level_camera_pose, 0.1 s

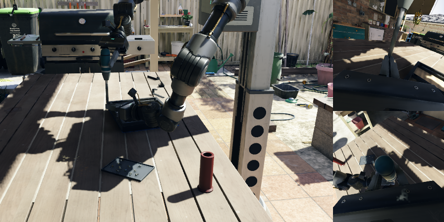R -234 259 1247, -26 64 -72, -94 0 34, 36. L -227 434 1243, -87 3 49, 49 0 87, 2. Base. Camera 543, 1 34 94, 100 -2 0
R441565562474564428406500534036 L443609561413503549549500587002 B500500500

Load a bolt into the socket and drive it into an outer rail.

R441565562474564428406500534000 L443608561413502549549500587005
